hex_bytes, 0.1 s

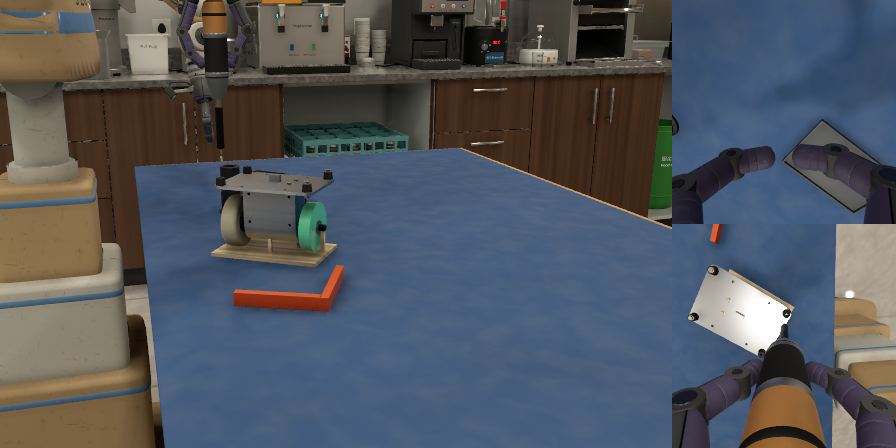R -186 62 1153, 0 100 1, -99 1 -16, 29, tips 0 -23 146, 0 23 146. L -289 276 1653, 12 97 -21, -14 22 97, 12, tips 0 14 130, 0 -14 131. Base. Camera 1139, 0 27 96, 100 0 0

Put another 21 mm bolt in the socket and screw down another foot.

82E801815800800800E308008008008008008007CB85A8097688519ADEA2800800800800800800800800800
